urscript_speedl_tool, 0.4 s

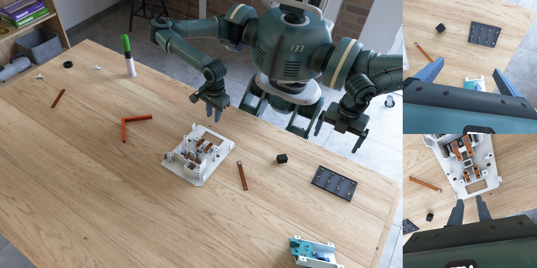R 46 852 848, 1 100 1, -72 0 69, 28. L 419 761 652, 0 100 0, 82 0 -57, 110. Base. Camera 1027, 0 75 66, 100 0 0

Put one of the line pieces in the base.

speedl(in_tool([0.024, -0.179, 0.107, -0.01, 0.02, -0.94]), a=5) # right
rq_move(189) # right
speedl(in_tool([0.000, 0.000, 0.000, 0.00, 0.00, 0.00]), a=5) # left
rq_move(0) # left
set_base([0.000, 0.000, 0.000])
